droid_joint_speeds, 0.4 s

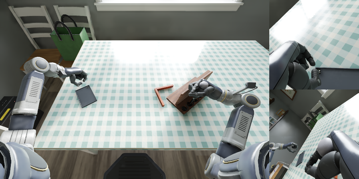R joints 70 25 -34 84 104 -99 11, 418 -252 182, -21 98 -7, 98 21 2, 0, tips 16 21 124, 21 27 114, 6 39 74, -10 38 73, -22 37 72. L joints 58 52 -53 76 68 -80 -27, 547 315 77, -8 -16 -98, -88 48 -1, 1, tips 17 -35 107, 18 -58 108, 7 -44 74, -10 -40 66, -22 -39 60. Torso joints 504. Base. Head 0 53. Camera 107 0 597, 60 0 -80, 0 -100 0

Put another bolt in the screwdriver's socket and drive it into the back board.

[0.00, 0.00, 0.00, 0.00, 0.00, 0.00, 0.00, 1.00, 0.000, 0.000, 0.000, 0.000, 0.000, 0.000, 0.000, 0.000, 0.000, 0.000, 0.000, 0.000, 0.000, 0.000, 0.000, -0.60, 0.40, 0.06, -1.33, 0.54, -0.24, -1.53, 1.00, 0.000, -0.008, 0.000, 0.003, 0.010, 0.001, 0.000, 0.000, 0.000, 0.000, 0.000, 0.000, 0.000, 0.000, 0.000, 0.000, 0.000, 0.000, 0.000, 0.00, 0.00]
